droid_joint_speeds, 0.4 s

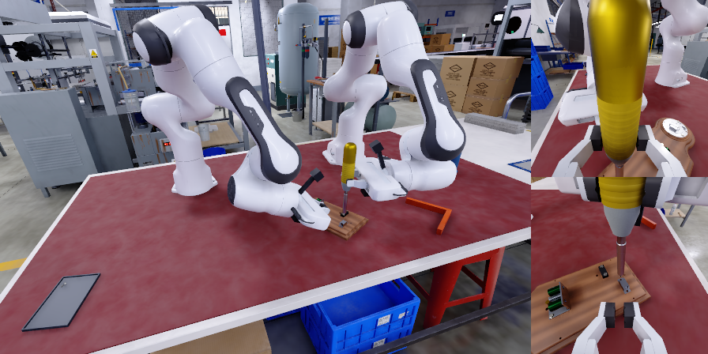R joints 1 34 26 126 97 46 22, 506 -2 86, -1 91 -41, 100 1 0, 9. L joints 25 33 -17 123 91 100 25, 509 73 168, -26 -97 1, -97 26 0, 33. Camera 1099 -320 519, -87 22 -44, 28 96 -6

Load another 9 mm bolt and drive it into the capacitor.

[0.17, 0.30, -0.03, -0.26, 0.05, -0.21, -0.05, 0.89, -0.04, 0.12, 0.01, -0.05, -0.02, 0.03, -0.07, 1.00]
